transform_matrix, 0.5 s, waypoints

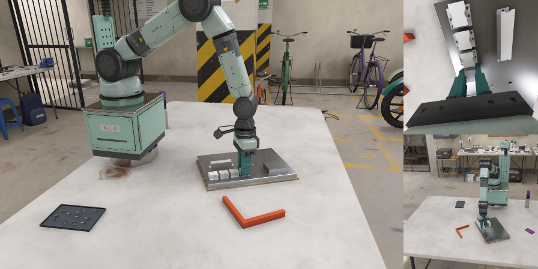R 459 -84 801, 0 0 -100, -44 90 0, 23. Camera 550 -932 1271, -25 89 -37, 97 26 -2
matrix: -0.898 -0.440 0.001 0.459 -0.440 0.898 0.001 -0.084 -0.001 0.000 -1.000 0.801; gripper: 0.023

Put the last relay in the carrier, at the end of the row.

matrix: -0.898 -0.440 0.002 0.458 -0.440 0.898 0.000 -0.084 -0.002 0.000 -1.000 0.796; gripper: 0.038
